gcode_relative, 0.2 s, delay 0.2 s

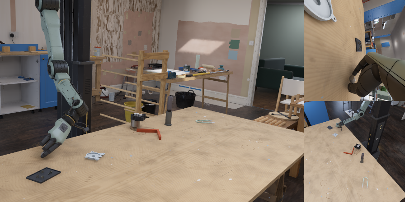R 405 468 19, 44 -47 -76, 73 68 0, 15, tips 19 32 148, 20 80 150, 8 52 89, -13 48 80. Base. Camera 1219 1716 615, -76 -61 -22, -63 77 7

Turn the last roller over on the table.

G91 G1 X0.0 Y0.0 Z0.0 A0.0 B0.0 C0.0 S5.8
M100 (thumb) 0.1 1.9 0.0
M100 (index) 1.2 -3.2 0.1
